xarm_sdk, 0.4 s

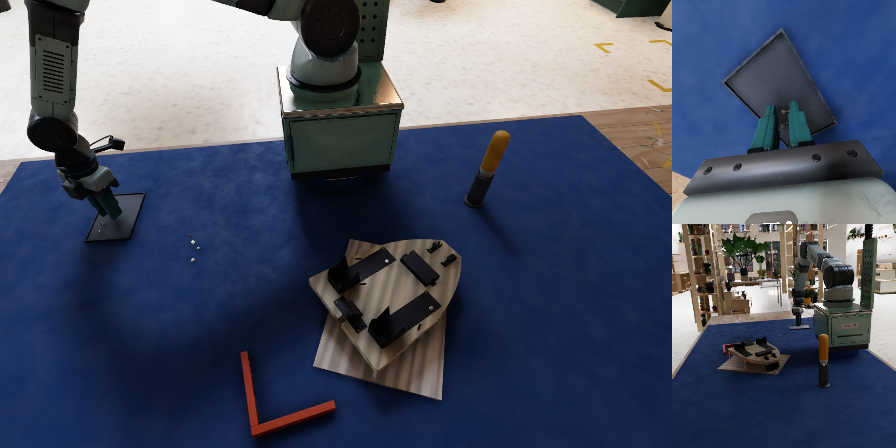R 104 -543 27, 0 -1 -100, 48 88 0, 18. Camera 740 -129 633, -65 12 -75, 16 99 2
arm.set_servo_cartesian([103.8, -542.7, 26.8, -179.9, 0.4, 151.6])
arm.set_gripper_position(166)

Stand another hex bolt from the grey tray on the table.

arm.set_servo_cartesian([103.3, -546.9, 33.4, -179.9, 1.3, 182.9])
arm.set_gripper_position(193)
